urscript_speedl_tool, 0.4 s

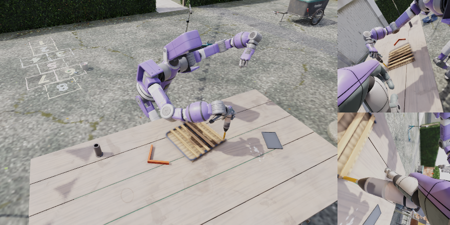R 395 863 945, 76 63 -15, 4 18 98, 0, tips 72 92 78, 21 34 81, 4 36 71, -12 43 47. L 528 749 1394, 0 100 0, 57 0 82, 5, tips 18 -33 106, 18 -61 108, 6 -44 75, -10 -40 66. Base. Camera 1063, -1 64 76, 100 1 0

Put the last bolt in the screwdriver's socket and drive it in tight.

speedl(in_tool([0.004, 0.001, 0.005, 0.00, 0.00, 0.00]), a=5) # right
rq_move(255) # right
set_thumb([0.000, 0.000, 0.000]) # right
set_index([0.000, 0.000, 0.000]) # right
set_middle([0.000, 0.000, 0.000]) # right
set_ring([0.000, 0.000, 0.000]) # right
speedl(in_tool([0.000, 0.000, 0.000, 0.00, 0.00, 0.00]), a=5) # left
rq_move(242) # left
set_thumb([0.000, 0.000, 0.000]) # left
set_index([0.000, 0.000, 0.000]) # left
set_middle([0.000, 0.000, 0.000]) # left
set_ring([0.000, 0.000, 0.000]) # left
set_base([0.000, 0.000, 0.000])
